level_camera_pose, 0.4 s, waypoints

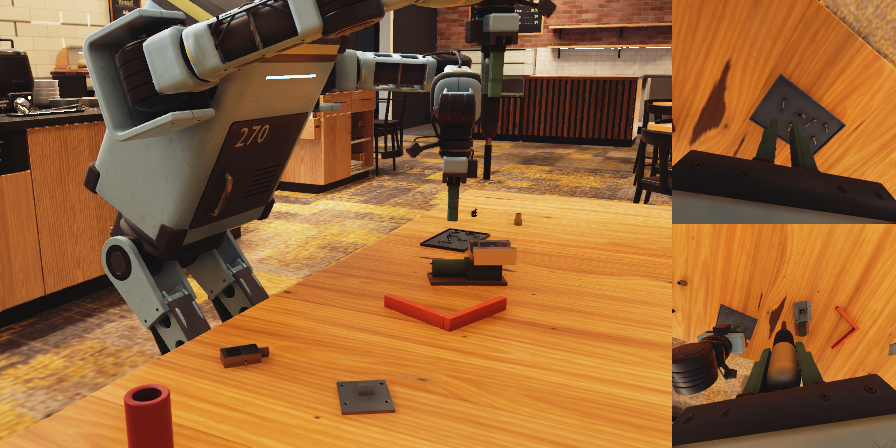R 265 48 1158, -1 100 0, 8 0 -100, 32. L 237 304 1326, 0 100 0, 16 0 99, 18. Base. Camera 369, 0 24 97, 100 1 0
R566512540499600500508500400032 L559576582500600500516500599018 B500500500

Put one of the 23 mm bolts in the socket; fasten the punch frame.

R566512540499600500508500400000 L558577581499600500517500599018
